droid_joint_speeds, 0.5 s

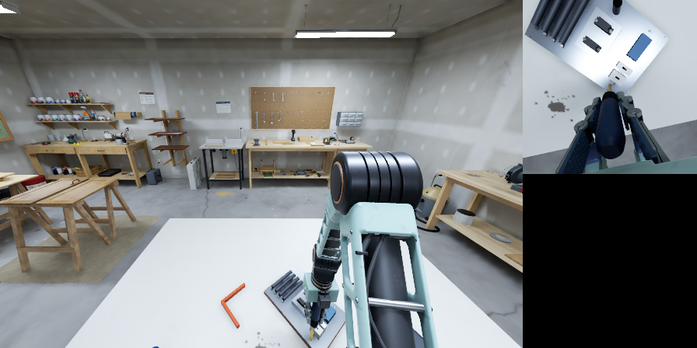R joints 4 30 -5 128 6 22 -14, 395 -53 153, 0 0 -100, 0 -100 0, 29. Torso joints 437. Base. Camera 12 135 851, 93 0 -37, 0 -100 0

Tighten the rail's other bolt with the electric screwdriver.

[0.00, 0.00, 0.00, 0.00, 0.00, 0.00, 0.00, 0.89, 0.000, 0.000, 0.000, 0.000]
